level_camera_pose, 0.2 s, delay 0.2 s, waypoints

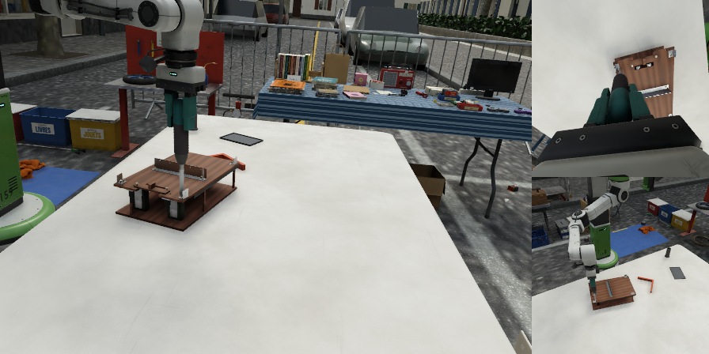R -170 250 940, 0 100 0, -91 0 42, 32. Base. Camera 1266, 2 36 93, 100 -7 0
R458563485500600500409500542032 B500500500

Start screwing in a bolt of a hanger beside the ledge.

R458562485500600499409500542000
